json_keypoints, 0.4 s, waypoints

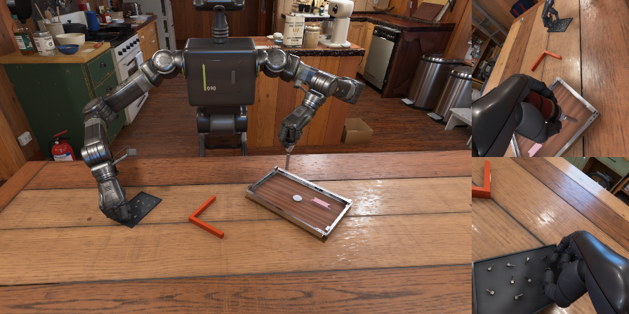R 520 -313 5, -7 21 -97, 96 30 0, 5, tips 17 33 107, 18 61 108, 6 43 74, -10 40 66, -21 39 60. L 362 236 176, -2 1 -100, -48 88 1, 26, tips 14 -25 124, 23 -66 125, 5 -66 125, -10 -43 56, -22 -42 51. Base. Camera 1194 1 658, -84 5 -54, 5 100 0
{"right": {"points": [528.1, -338.3, 122.3, 508.4, -316.3, 5.4, 531.9, -309.1, 5.4], "thumb": [17.3, 32.7, 106.7], "index": [17.9, 61.3, 107.6], "middle": [6.4, 43.3, 73.8], "ring": [-10.0, 40.1, 65.8], "little": [-21.1, 39.0, 59.7]}, "left": {"points": [363.5, 235.3, 296.2, 350.4, 256.5, 176.5, 372.9, 215.8, 175.9], "thumb": [14.4, -25.0, 124.0], "index": [23.4, -66.4, 125.2], "middle": [5.4, -66.5, 125.0], "ring": [-10.2, -43.3, 55.8], "little": [-21.6, -41.8, 50.9]}, "base": [0.0, 0.0, 0.000]}

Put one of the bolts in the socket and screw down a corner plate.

{"right": {"points": [528.4, -338.5, 113.6, 509.0, -316.5, -3.4, 532.1, -309.4, -3.4], "thumb": [17.2, 32.8, 106.7], "index": [17.7, 61.4, 107.5], "middle": [6.4, 43.3, 73.5], "ring": [-10.0, 40.1, 65.6], "little": [-21.2, 39.1, 59.8]}, "left": {"points": [363.5, 235.1, 297.2, 354.1, 249.7, 177.4, 369.2, 222.3, 177.0], "thumb": [17.8, -55.1, 113.0], "index": [21.4, -51.4, 120.1], "middle": [5.3, -51.6, 118.1], "ring": [-10.3, -43.7, 55.6], "little": [-21.2, -41.8, 50.9]}, "base": [-0.1, 0.0, 0.000]}
